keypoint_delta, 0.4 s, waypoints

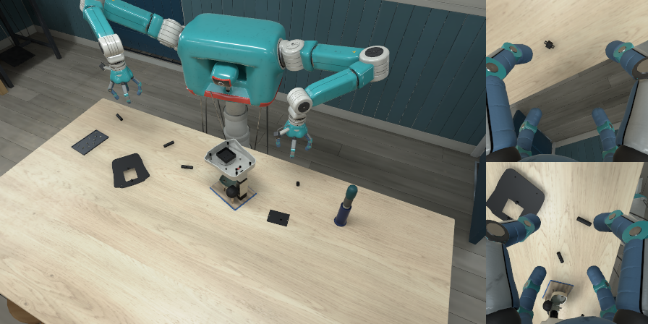R -480 778 1088, 0 100 0, 95 0 32, 71, tips 0 -42 123, 42 0 123, 0 42 123, -43 0 123. L 182 872 877, 0 100 0, -98 0 19, 93, tips 0 55 123, 51 0 123, 0 -51 123, -51 0 123. Base. Camera 1079, -1 74 67, 100 1 0

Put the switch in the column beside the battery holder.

R500501500495499499504499502t500499500i501500500m500500500r500500500 L531593481528499484473499514t500487500i481500500m500519500r519500500 B500500500
